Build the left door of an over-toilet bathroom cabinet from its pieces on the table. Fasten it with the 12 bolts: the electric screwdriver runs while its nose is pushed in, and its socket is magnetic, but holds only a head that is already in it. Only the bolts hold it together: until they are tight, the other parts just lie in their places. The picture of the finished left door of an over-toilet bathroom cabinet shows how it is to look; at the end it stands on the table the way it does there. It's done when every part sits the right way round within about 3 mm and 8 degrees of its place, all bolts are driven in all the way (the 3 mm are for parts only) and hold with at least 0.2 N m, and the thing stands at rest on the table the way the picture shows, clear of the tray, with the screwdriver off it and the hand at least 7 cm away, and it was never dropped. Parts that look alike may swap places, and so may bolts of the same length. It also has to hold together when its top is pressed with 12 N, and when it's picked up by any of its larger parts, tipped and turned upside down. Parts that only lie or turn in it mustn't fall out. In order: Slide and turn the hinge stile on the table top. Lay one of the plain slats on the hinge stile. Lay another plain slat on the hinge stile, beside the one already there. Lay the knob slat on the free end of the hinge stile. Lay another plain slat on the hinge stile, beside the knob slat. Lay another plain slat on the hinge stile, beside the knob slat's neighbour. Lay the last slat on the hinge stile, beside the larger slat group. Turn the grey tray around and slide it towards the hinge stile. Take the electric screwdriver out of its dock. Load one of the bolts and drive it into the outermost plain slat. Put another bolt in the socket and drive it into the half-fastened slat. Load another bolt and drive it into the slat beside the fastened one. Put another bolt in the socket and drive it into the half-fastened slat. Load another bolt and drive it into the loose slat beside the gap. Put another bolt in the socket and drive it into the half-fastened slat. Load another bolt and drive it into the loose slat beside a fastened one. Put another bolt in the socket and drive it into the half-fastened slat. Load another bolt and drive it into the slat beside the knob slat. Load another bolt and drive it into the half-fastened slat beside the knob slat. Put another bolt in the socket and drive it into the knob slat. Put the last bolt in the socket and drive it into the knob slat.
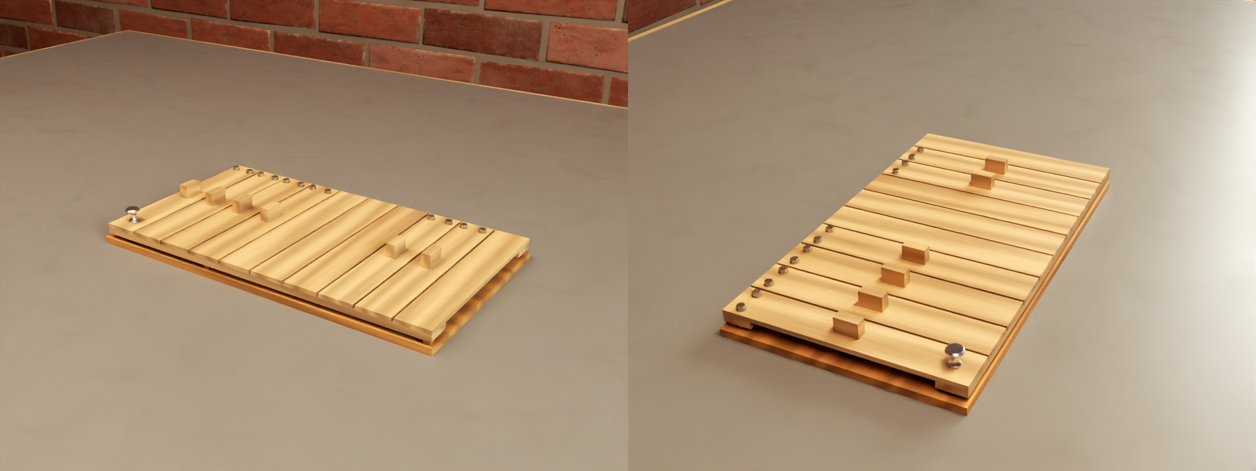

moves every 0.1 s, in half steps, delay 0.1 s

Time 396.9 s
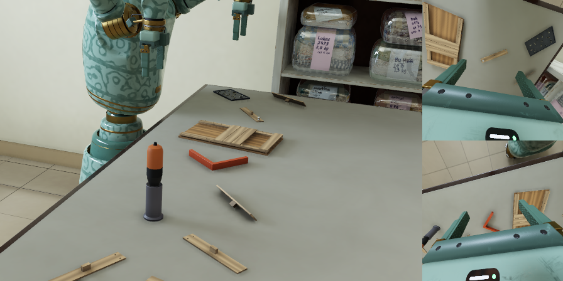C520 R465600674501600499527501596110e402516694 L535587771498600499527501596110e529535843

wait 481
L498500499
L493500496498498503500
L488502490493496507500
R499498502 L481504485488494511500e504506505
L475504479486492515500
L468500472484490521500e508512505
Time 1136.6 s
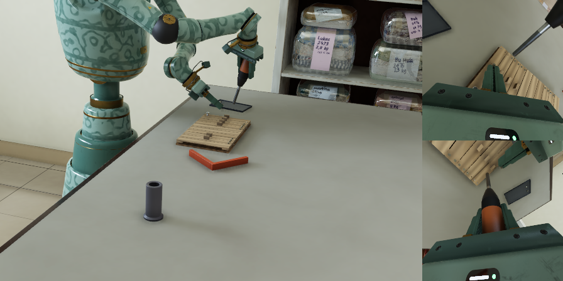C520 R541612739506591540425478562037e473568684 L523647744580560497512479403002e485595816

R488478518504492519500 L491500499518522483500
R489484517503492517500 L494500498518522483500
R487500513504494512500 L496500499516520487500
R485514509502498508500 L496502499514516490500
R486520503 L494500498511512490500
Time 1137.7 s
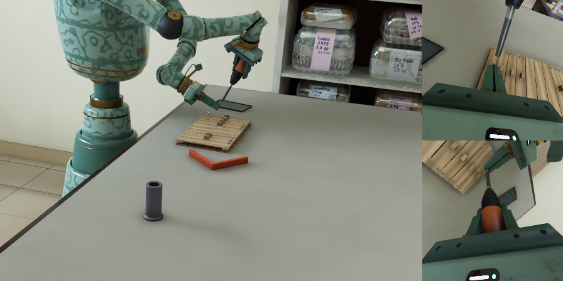C520 R536613743489589544426463556037e476565691 L521647743588546486485500401002e487593817

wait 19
L500496500502500501500
L501488498501500506500
L505482496500500507500
L507480497501500506500
L507482497502500504500
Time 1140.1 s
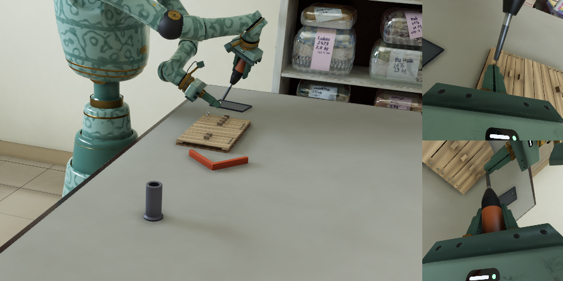C520 R536613743489589544426463556037e476565691 L522644742586549486484500401002e488592817

L504484498501500503500
L504484498
L507484497
L509484497499500494500
L508484498498500489500e505494496
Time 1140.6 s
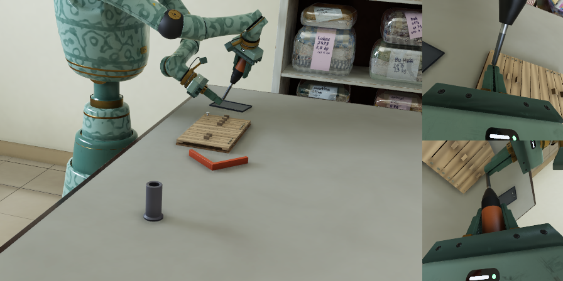C520 R537613743489589544426463556037e477565691 L523641742585552487484500401002e490591818

L507486500499500487500
L508490503
L506492502499500494500
L503492499
L501492498
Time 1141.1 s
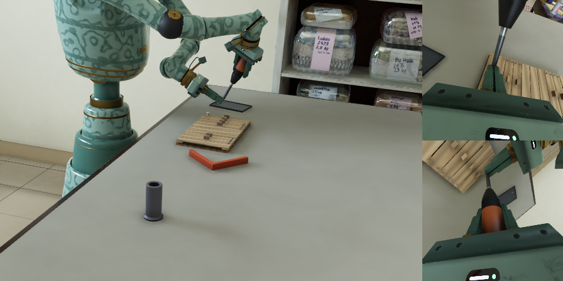C520 R537613743489589545426463556037e477565691 L524640742587547486484500401002e490590818

L501492496
L502496497
L500500500
L499504502
L497506501
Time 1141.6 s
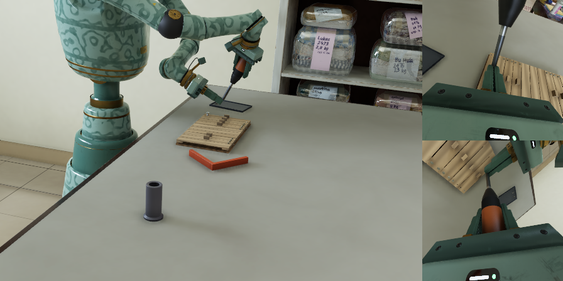C520 R537613743489589544426463556037e477565691 L524641742587547486484500401001e490591817

L497506501
hold
hold
hold
hold
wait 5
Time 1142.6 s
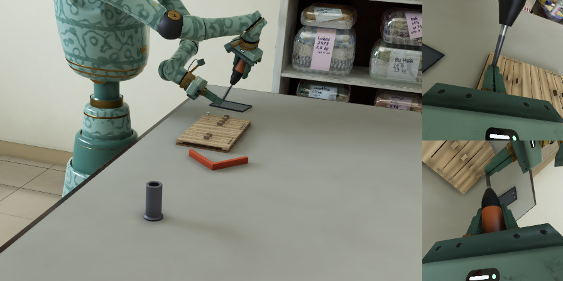C520 R537613743489589544426463556037e476565691 L524642742588546486484500401001e489591817

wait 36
L500500500500500500509
hold
L497498501
R502492501500498500500 L489496502
R504488501 L482492505
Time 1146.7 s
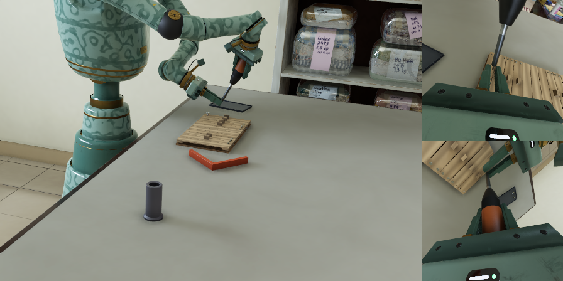C520 R537613743489589544426463556037e477565691 L523642742588546486484500401010e489591817

R506482499 L477486506499500502500
R507480497 L476486515501500506500
R509476497499502497500 L483490530505502515500
R512480496499502494500 L492496545506504523500
R512490493498504489500 L498498558507506529500
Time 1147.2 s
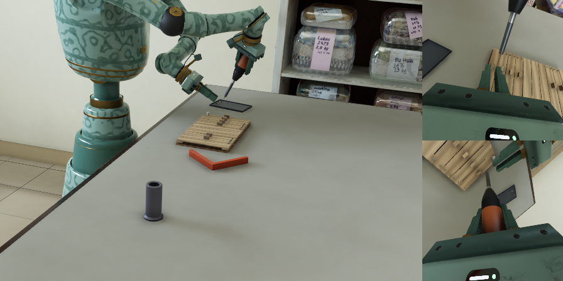C520 R539609743491589544425465556037e478562691 L518639749582555486483501402010e490591825

R511500490497506486500 L498500565510506533500e530466567
R509506489497508483500 L500502567510506535500
R510510488497508483500 L501506565510506535500
R512512486495508482500 L502512563510506535500
R512512486494508480500 L502518563509506537500
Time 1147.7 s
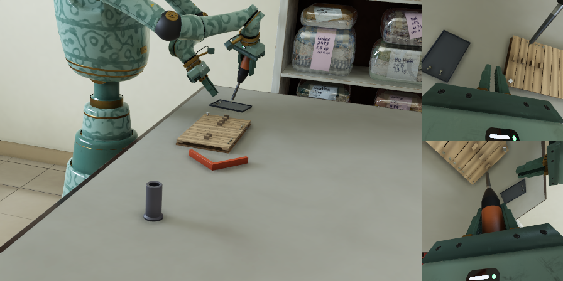C520 R542611740507591540425478562037e474566686 L518641766560579488476503403010e497581843

R511510483494508480500 L501520565509506537500
R511510483496508481500 L498522568510506535500
R510510485496508481500 L499522571512506536500
R509512487497508483500 L502522570511506538500
R509514489495508485500 L503524569509506537500
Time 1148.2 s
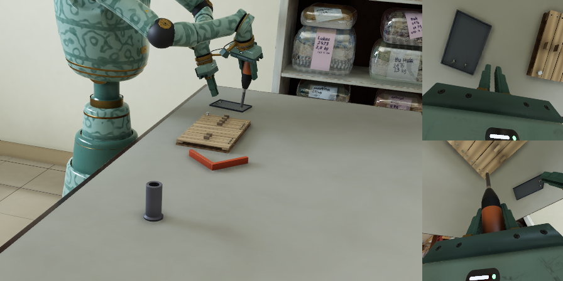C520 R546615736527590535428495569037e469571680 L518647784530595494469503405010e499570856

R507518493496506488500 L501526565509506534500
R503522495498504492500 L499528559509504530500
R501524496 L497526548507504526500
R499522497 L498520537504504519500
R500514500 L500512526504502512500
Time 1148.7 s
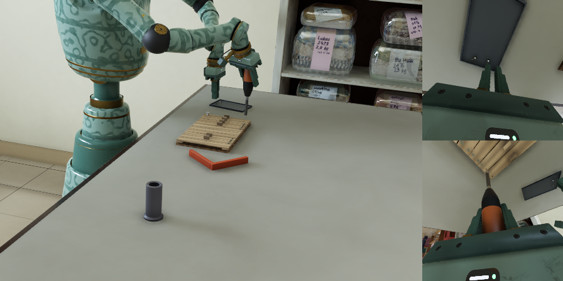C520 R547620734533588532430501571037e467575680 L518654797506600499465501407010e499566861

R499506502 L500506514
hold
L500498500500500500500
R498496499
hold
hold
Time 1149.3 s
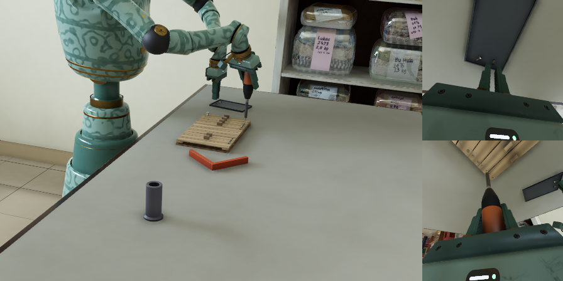C520 R547622734533588532430501571037e467575681 L518655800502600500464501407010e499566861

hold
hold
hold
L497500501
hold
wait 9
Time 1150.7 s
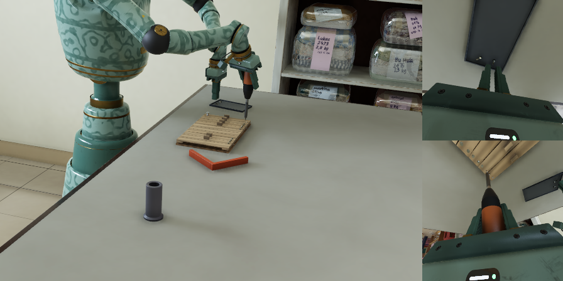C520 R547622734533588532430501571037e467575681 L518655800502600500464501407010e499566862

hold
hold
hold
hold
hold
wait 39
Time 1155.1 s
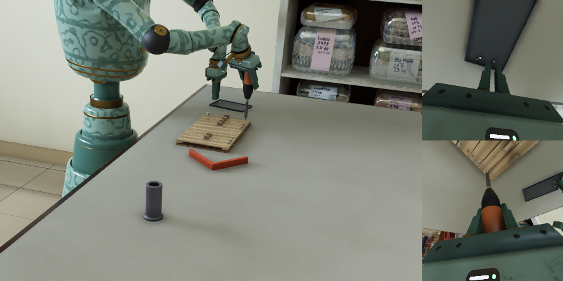C520 R547622734533588532430501571037e467575681 L518655800502600500464501407010e499566862

R498498499 L500502500
R500502500 L501506498
R499504497 L501508498
R498504499 L503508499
L504508498
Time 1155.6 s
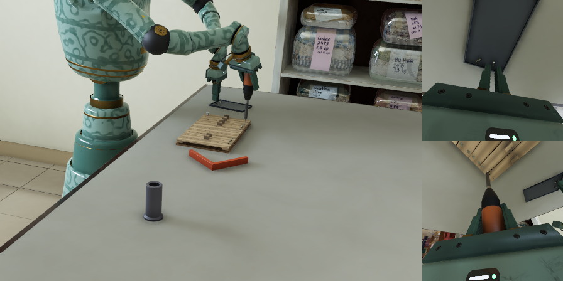C520 R547623734533588533430500571037e466576681 L518657800502600500464501407010e499566861

R498498499 L504508498
L503508499
L502506501
L499506502
L497508501
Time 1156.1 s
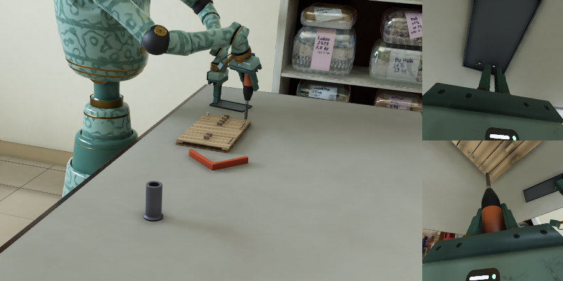C520 R547623734533588532430501571037e466576681 L519659799502600500464501407010e499568860

L497508501
L498506499
L498504499
L500506500
L500498500
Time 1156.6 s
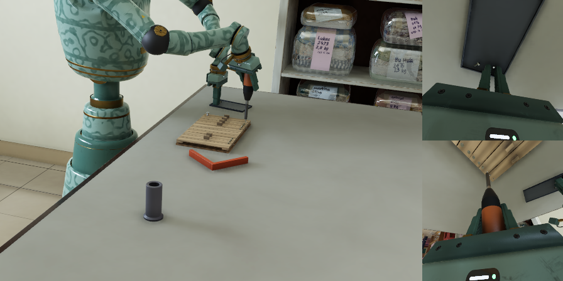C520 R547623734533588532430501571037e466576681 L519661799502600500464501407010e498568859

hold
L500500500
hold
hold
hold
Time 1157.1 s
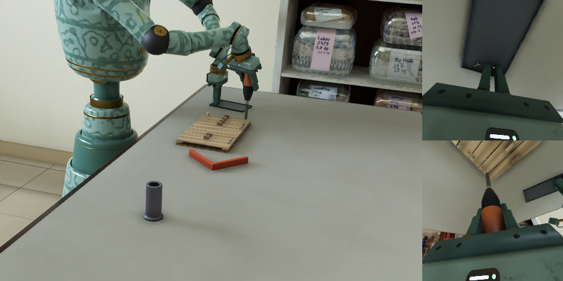C520 R547623734533588532430501571037e466576681 L519661799502600500464501407010e498568859

L497498501500500500497
L497498501500500500509
L500498500500500500497
L500498500500500500497
hold
hold
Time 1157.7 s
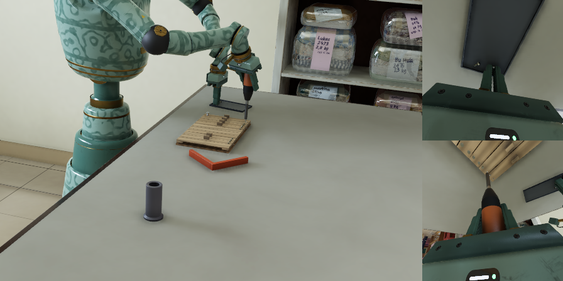C520 R547623734533588532430501571037e466576681 L519661799502600500464501407006e498568859

hold
hold
hold
hold
hold
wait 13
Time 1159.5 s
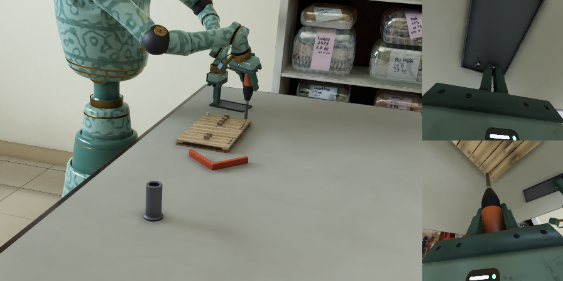C520 R547623734533588532430501571037e466576681 L519661799502600500464501407006e498568859

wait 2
L501498498
L507496497
L510494495
L509500494
L506504494500500500505
hold
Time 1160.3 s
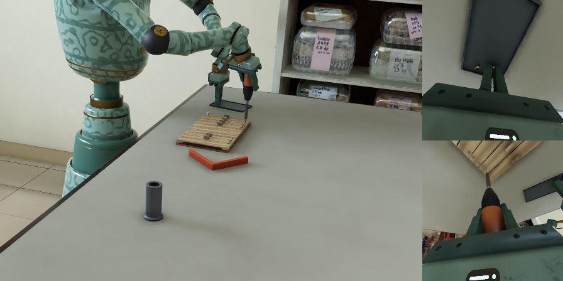C520 R547623734533588532430501571037e466576681 L521660798502600500464501407006e499568858

L500500500
hold
hold
L493498503
L491498503
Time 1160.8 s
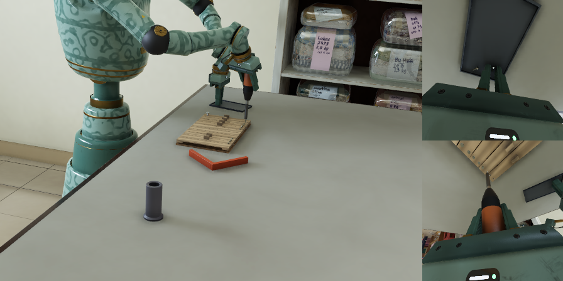C520 R547623734533588532430501571037e466576681 L521661798502600500464501407011e499569857

L492500502
hold
hold
hold
L499500502500500500497
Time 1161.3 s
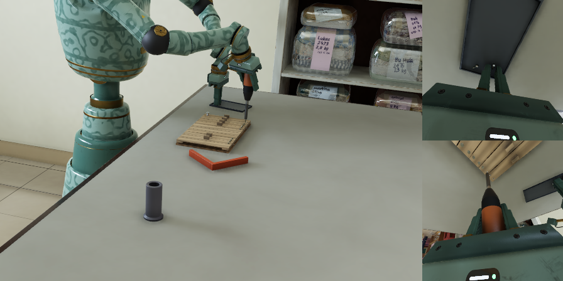C520 R547623734533588532430501571037e466576681 L520661798502600500464501407011e499569858

hold
L498500499500500500497
hold
L498500499
hold
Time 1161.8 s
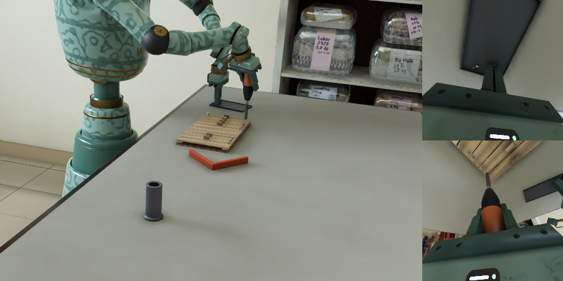C520 R547623734533588532430501571037e466576681 L520661798502600500464501407002e499569858

hold
hold
hold
hold
hold
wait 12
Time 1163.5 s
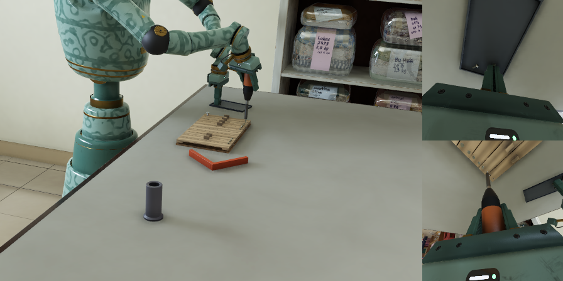C520 R547623734533588532430501571037e466576681 L520661798502600500464501407002e499569858

R498504499
R498510499
R499512502
R499512502
hold
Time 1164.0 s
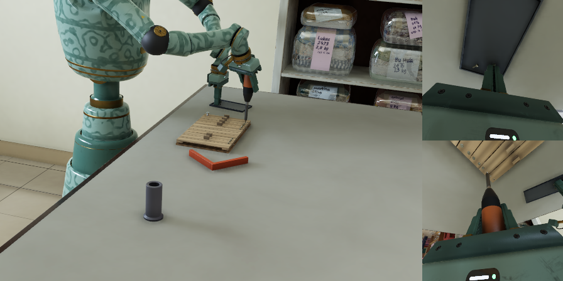C520 R547626734534588532429501571037e466577682 L520661798502600500464501407002e499569858

hold
R498500499
hold
R498502499
R498504499 L500490500
R498508499 L500476500
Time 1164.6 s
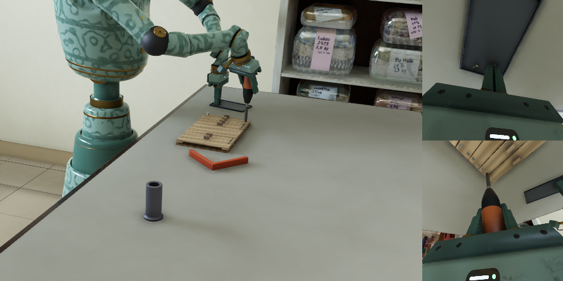C520 R547626734534588533430501571037e466577681 L520660798502600500464501407002e499568858

L501460491498502499500
R498506499 L501448479494504498500
R498508499 L511452454486506493500
L521470423476510489500
R498508499 L527484403471512486500
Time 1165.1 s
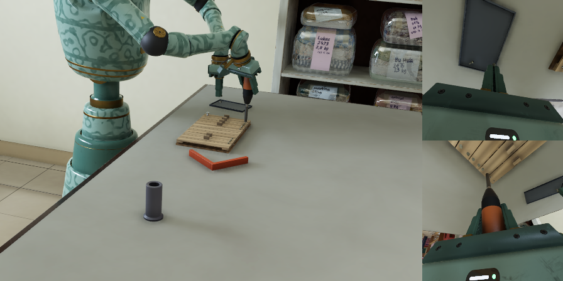C520 R547627734534588533430501571037e466577682 L522650789507599490459493409002e501565859

R498510499 L525492399469512485500
L525496399469512485500
L526500398467512485500
L529500397468512484500
R498510499 L525496397468512484500
